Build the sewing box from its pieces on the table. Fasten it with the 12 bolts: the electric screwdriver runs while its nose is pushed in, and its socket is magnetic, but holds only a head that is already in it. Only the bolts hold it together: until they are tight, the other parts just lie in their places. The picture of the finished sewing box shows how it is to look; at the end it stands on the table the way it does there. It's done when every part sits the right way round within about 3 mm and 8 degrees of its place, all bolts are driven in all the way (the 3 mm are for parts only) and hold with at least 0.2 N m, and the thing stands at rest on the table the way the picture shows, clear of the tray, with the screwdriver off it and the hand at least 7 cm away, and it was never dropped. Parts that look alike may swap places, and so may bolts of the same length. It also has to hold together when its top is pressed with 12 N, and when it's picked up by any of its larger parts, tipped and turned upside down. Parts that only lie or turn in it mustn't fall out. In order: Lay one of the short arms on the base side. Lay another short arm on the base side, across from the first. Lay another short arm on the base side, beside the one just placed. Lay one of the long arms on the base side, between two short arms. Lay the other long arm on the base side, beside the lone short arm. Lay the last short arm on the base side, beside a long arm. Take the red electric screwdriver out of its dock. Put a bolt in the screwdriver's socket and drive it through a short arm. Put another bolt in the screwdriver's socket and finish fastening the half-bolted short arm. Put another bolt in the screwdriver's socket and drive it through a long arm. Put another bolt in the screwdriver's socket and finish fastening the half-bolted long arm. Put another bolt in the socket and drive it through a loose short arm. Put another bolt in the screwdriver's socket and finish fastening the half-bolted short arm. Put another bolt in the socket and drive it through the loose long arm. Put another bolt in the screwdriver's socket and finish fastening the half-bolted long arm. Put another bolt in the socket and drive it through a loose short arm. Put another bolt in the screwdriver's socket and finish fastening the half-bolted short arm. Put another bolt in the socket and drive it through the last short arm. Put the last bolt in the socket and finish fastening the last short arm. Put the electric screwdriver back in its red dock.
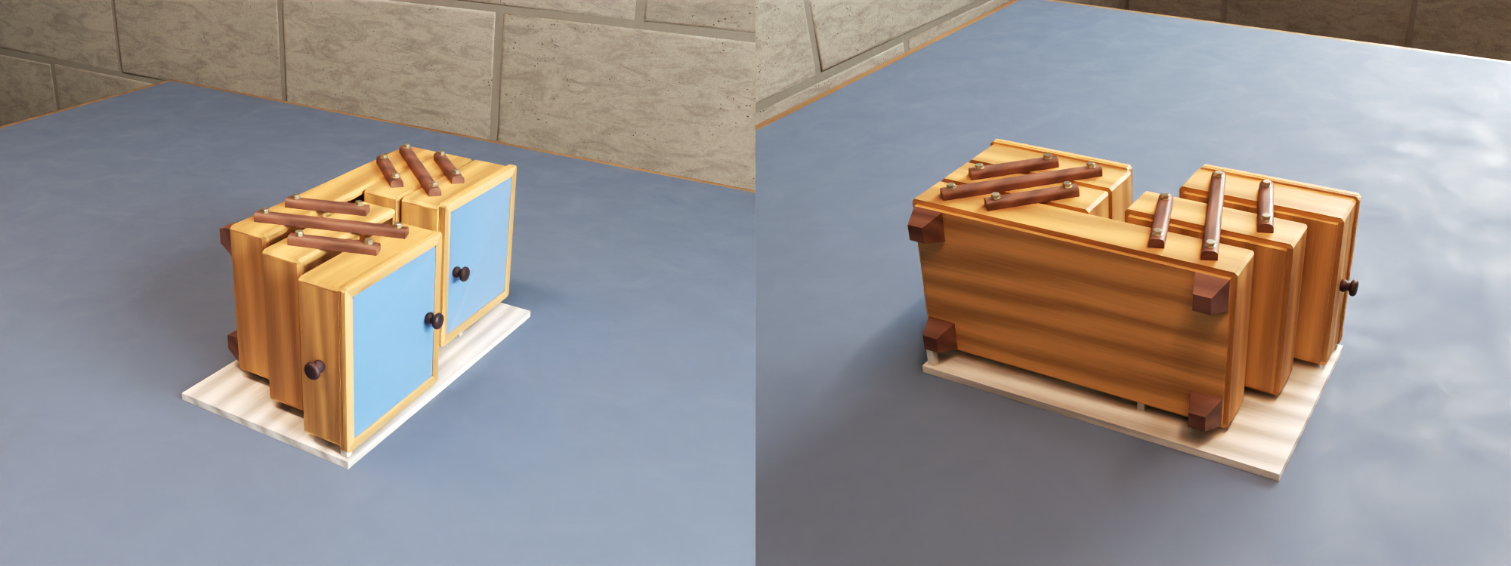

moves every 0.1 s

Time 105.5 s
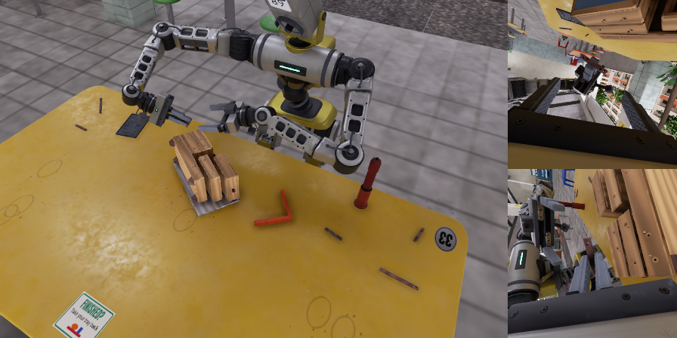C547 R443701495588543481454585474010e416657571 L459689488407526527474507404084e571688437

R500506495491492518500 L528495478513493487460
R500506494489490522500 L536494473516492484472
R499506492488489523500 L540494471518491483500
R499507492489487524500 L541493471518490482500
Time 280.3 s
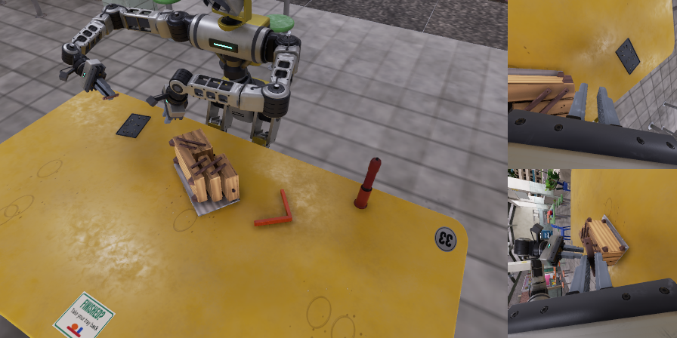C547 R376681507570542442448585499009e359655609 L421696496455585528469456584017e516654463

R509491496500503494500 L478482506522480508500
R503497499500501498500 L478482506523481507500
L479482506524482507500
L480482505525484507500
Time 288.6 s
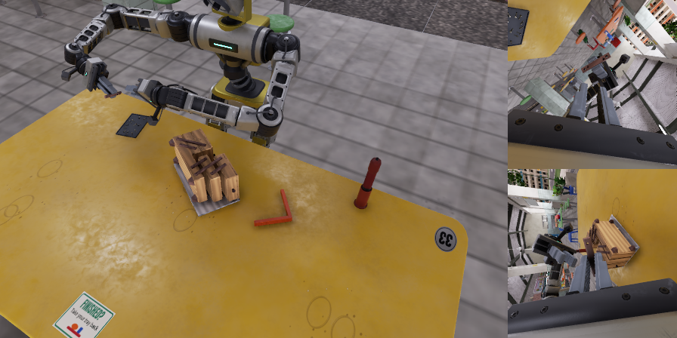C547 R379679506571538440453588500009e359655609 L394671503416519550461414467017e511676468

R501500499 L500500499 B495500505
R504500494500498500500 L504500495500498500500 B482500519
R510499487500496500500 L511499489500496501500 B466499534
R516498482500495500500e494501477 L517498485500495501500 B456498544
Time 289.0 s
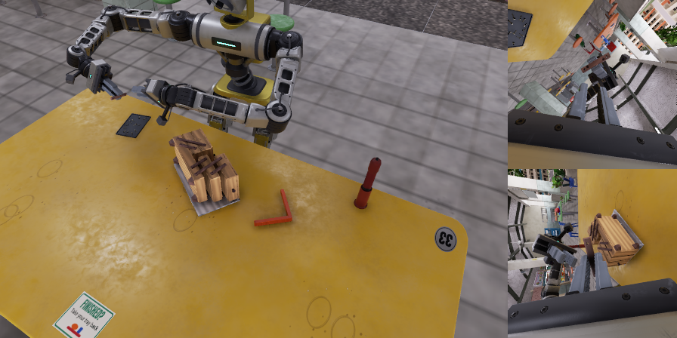C547 R387679504575538446453588496009e359655605 L403672502412519544464414463017e522676475

R515499485500496500500 L515499488500495500500 B457498543
R505501493 L505501495 B468499533
R493502505500502500500 L493502504500502500500 B485500515
R482501515500505500500 L482501512500506500500 B495500493
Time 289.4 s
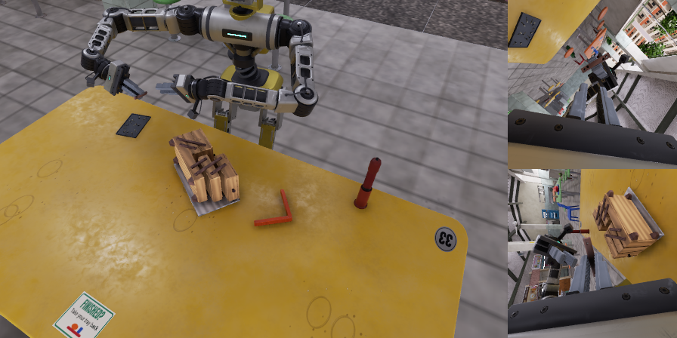C547 R403678506581538456454588490009e361655602 L419671506407518532469414459017e540675492

R476501524500508500500 L475501519500508500500 B496500472
R475499530500509500500e508496539 L474500526500509500500 B491500456
R479498531499508500500 L479499527500508500500 B488501447
R486499522500505500500 L486499519500505500500 B487501447
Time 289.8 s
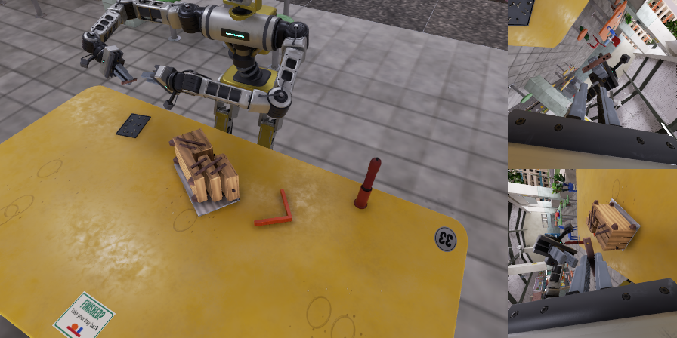C547 R385679532568538438453588501009e369653635 L401672528417519553460414468017e517678493

R495500509 L495499507500502500500 B489500457
R504501494500498500500 L503501494500499500500 B493500475
R510501480500495500500 L510501482500495500500
R513501473500494500500 L514500476500493500500
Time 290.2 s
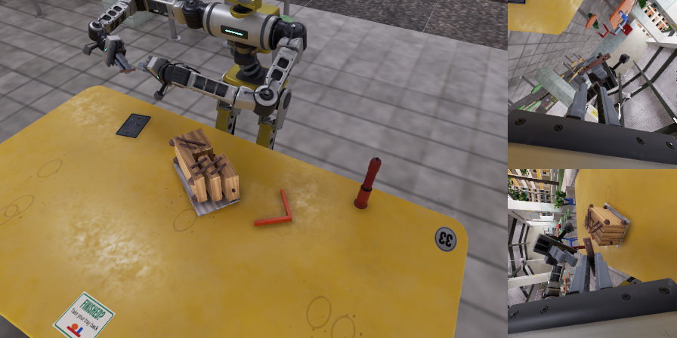C547 R383679543564538433453588504009e374653647 L398672539421519559458414471017e511677494

R511500478500495500500 L512500481500495500500
R505500489500497500500 L506500492500497500500
L502500498
hold
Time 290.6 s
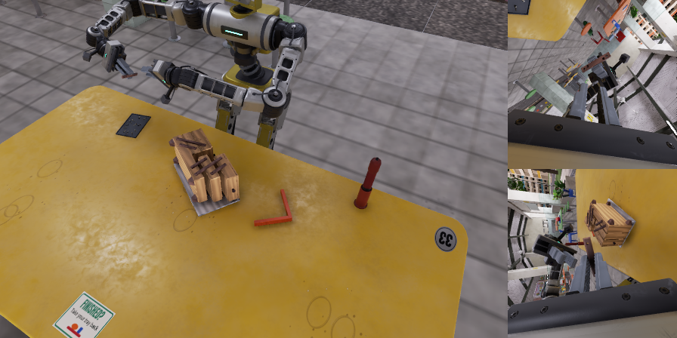C547 R386679537568538437453588502009e371655640 L401672533418519554460414468017e516676492

hold
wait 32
R501500499 L501500500
R504502497503501500500 L505497499
R509505494508503500500 L511494498
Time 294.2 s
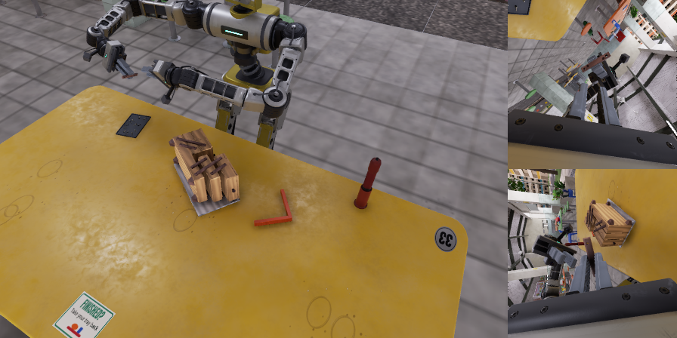C547 R386679536567539437453588504009e371655640 L402671533418519554460414468017e517676491

R518509488514506500500 L519489496
R525513482520509500500 L527485493
R530515477524511501500 L533481492
R533517475526513501500 L537479491
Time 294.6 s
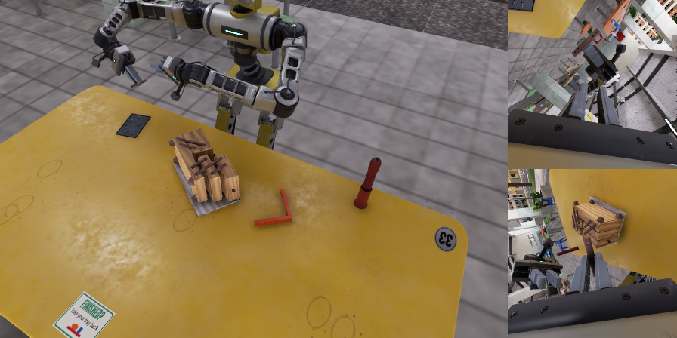C547 R396684529560556442455583533009e368656633 L413665530418519554460414468017e527673488

R534517476526515501500 L539478490
R534517477526516501500 L541479489
R534517477525517503500 L540478489
R534518477524519504500e501488442 L539477489
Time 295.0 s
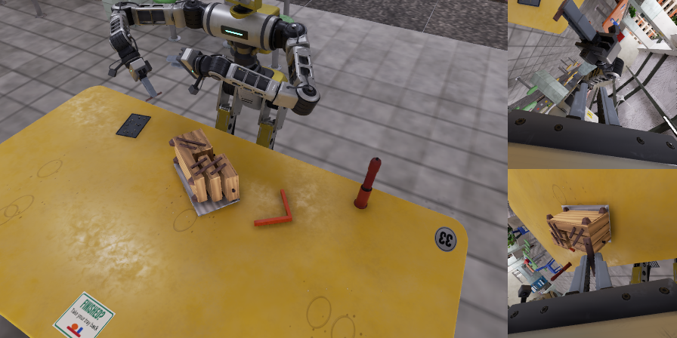C547 R411692519547577456464562570009e365655613 L430656526418519554460414468017e543669487

R533517478522520505500 L539477489e534495503
R533516478521521505500e512485438 L540479490
R533517479521522506500 L536481491
R532513478520522507500 L530479492
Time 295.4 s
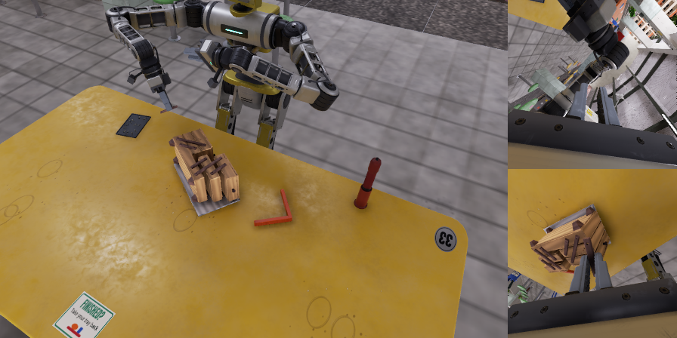C547 R425699509529591471486534593009e370649586 L446646521418519554460414468017e557665489

R532516478518522508500 L522487495
R532515477517523509500 L514491497
R531515479515522510500e546490446 L506496499
R529516481513520510500 L502498500
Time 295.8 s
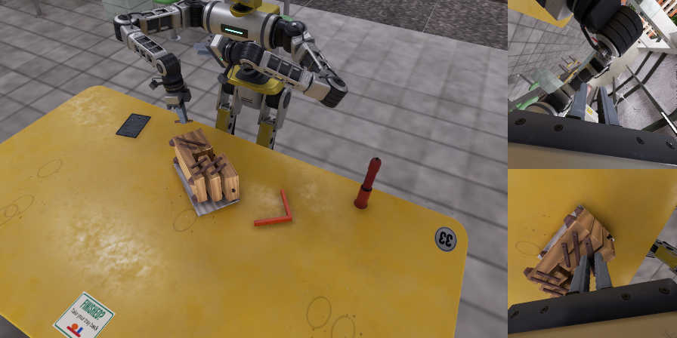C547 R438705500510599490515509599009e387645560 L453642520418519554460414468017e563664490

R522516485510516508500
R515516490507511505500
R508514496
R503510499501502501500
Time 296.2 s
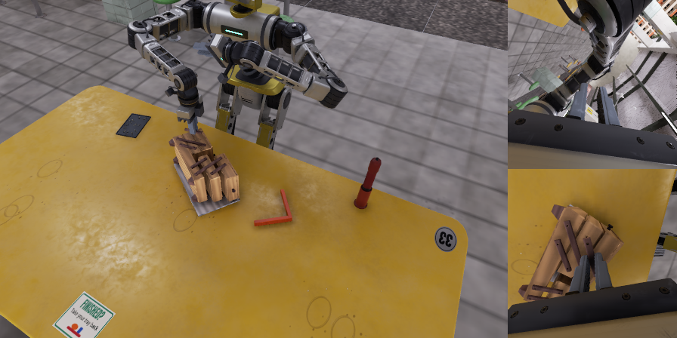C547 R445712495500600500531500595010e399647550 L453642520418519554460414468017e563665490

hold
R500502500500500500500
hold
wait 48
R500501500
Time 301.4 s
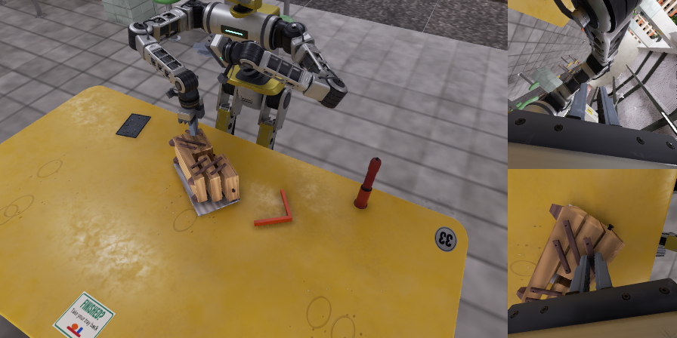C547 R446713495500600501532500595010e400647550 L453642520418519554460414468017e563665490

R500503500
R499506500
R499508499
R498508499
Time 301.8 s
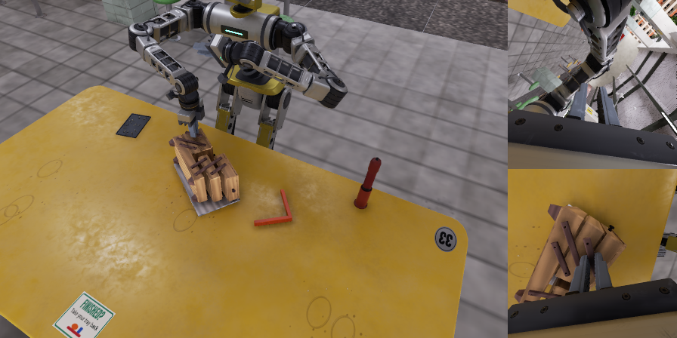C547 R445716495500600501532499595010e400648550 L453642520418519554460414468017e563665490

R499507500
R499506500
R500504500
R500503500
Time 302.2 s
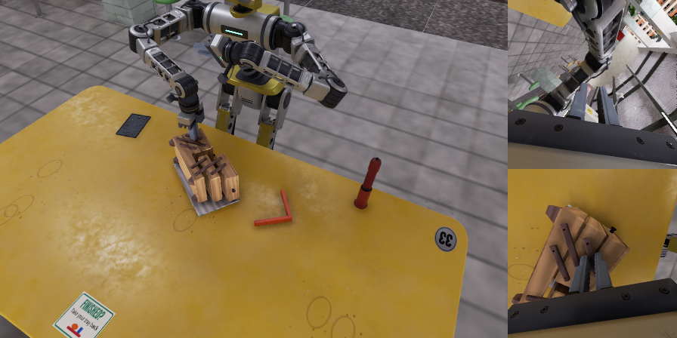C547 R445718495500600500532500595010e400650549 L453642520418519554460414468017e563665490

R500503500
R500503500
hold
hold
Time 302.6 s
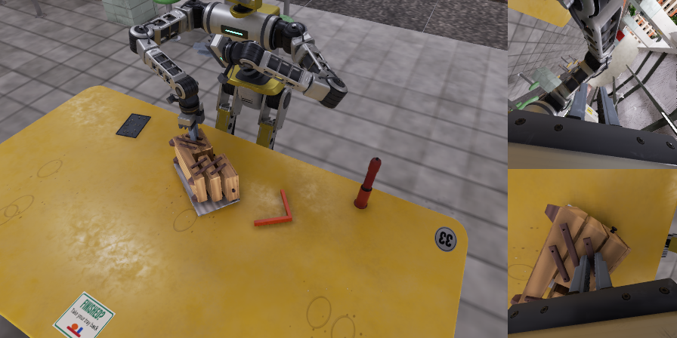C547 R445719495500600500532500595010e400650549 L453642520418519554460414468017e563665490

hold
hold
hold
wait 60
Le502496500
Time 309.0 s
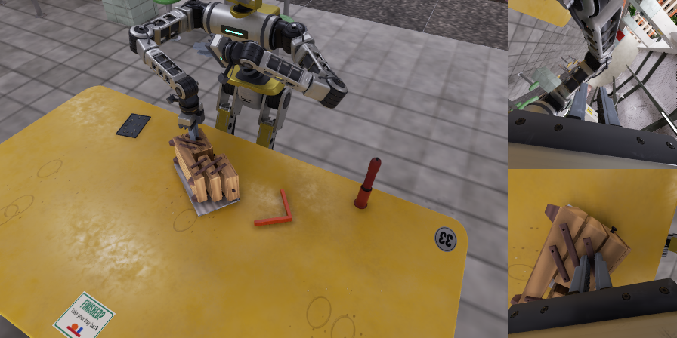C547 R445719495500600500532500595010e400650549 L453642520418519554460414468017e563665490

Le506487500
Le508481501
Le509479502
Le508479502
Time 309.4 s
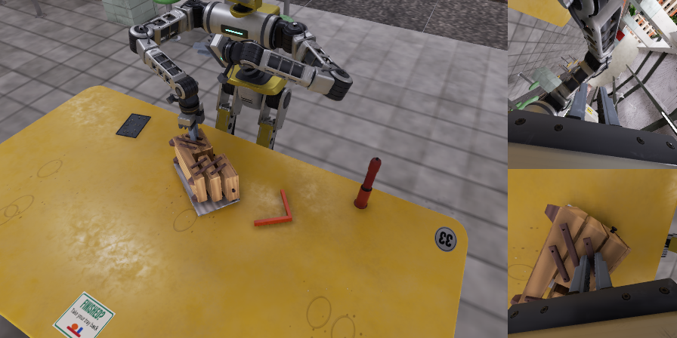C547 R445719495500600500532500595010e400650549 L453642520418518554460414468017e565658491

Le507480502
Le506481503
Re501500499
L500501500e502493501
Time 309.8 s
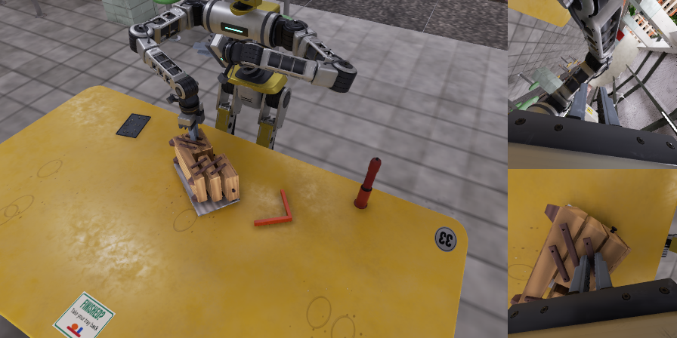C547 R445719495500600500532500595010e400649549 L453643520418519554460414468017e568651491

Re500504500
Le501495501
hold
hold
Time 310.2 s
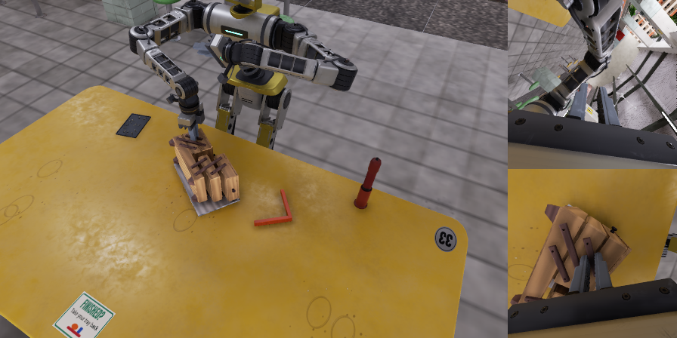C547 R445719495500600500532500595010e400651549 L453642519418519554460414468017e568650492

hold
hold
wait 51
L501501500
L505502498498501500500
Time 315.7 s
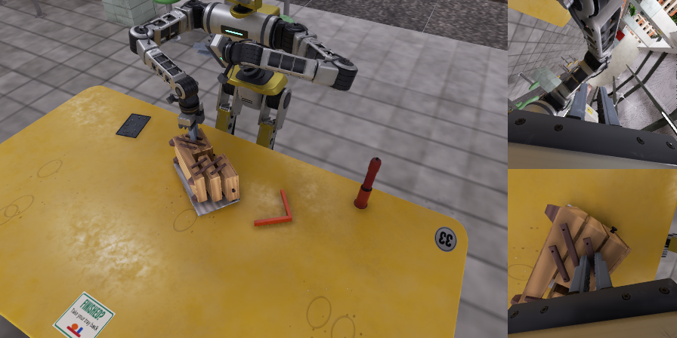C547 R445719495500600500532500595010e400651549 L453642520418519554460414468017e568650492

R500500501 L512503494495501499540
L522506488491502498540
R501500501 L532510484486504498522
L538513480483505498500
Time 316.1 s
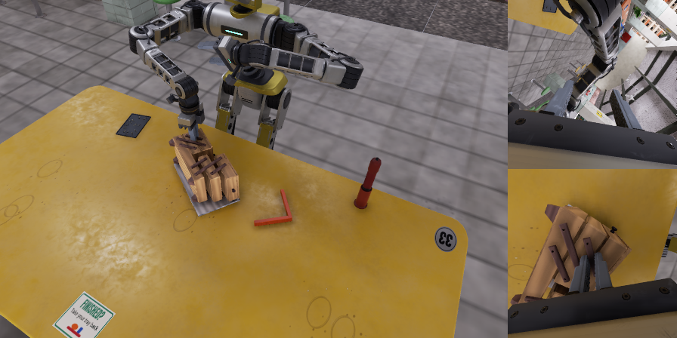C547 R445719495500600500532500595010e400651549 L462645515420527554457412481060e575650495

R501500501501500500514 L541514478482505497500
R501500501501500500508 L543515477482505497500
L544515477481506497500
L544516477481507497500
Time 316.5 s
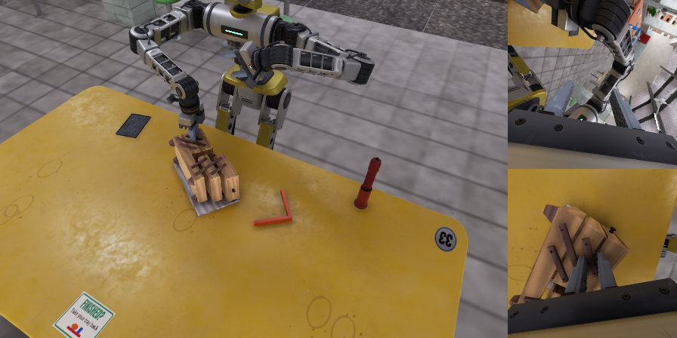C547 R445719495500600501532499595017e400651549 L480651505426544550453412508060e585651502

L544515477482507497500
R500497499 L545515477483508496500
R500493499 L545514477483509495500
R499487499 L545513477483510495500
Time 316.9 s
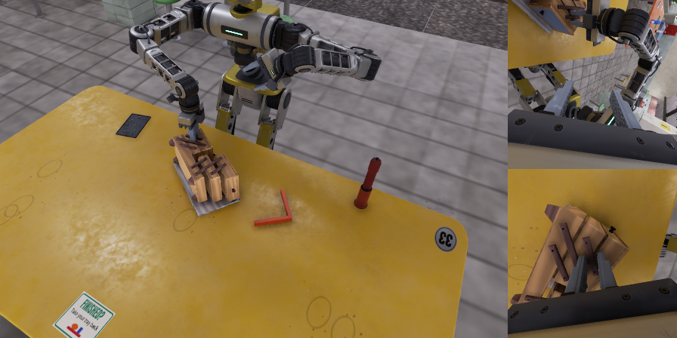C547 R445718495500600501532499595018e400650549 L500657495434560545451420535060e591651508

R499483500 L546513477483510495500
R499484500 L546513476484510495500
R500488500 L547512476484511495500
R500494500 L547511476484512495500
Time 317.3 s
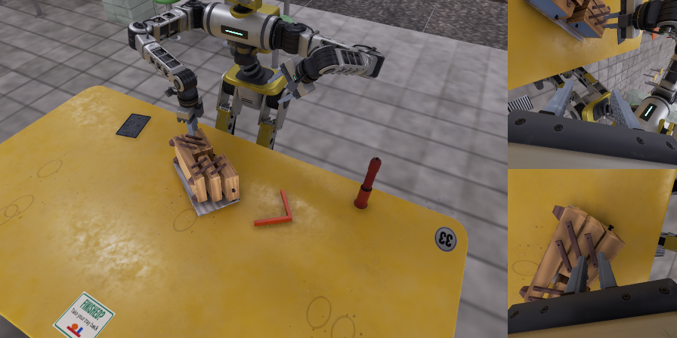C547 R445711495500600501532499595018e399647550 L519662485445574538454435560060e595651512

L546510477485512495500
L546510478485512494500
L547512478486513493500
L547513478486513493500
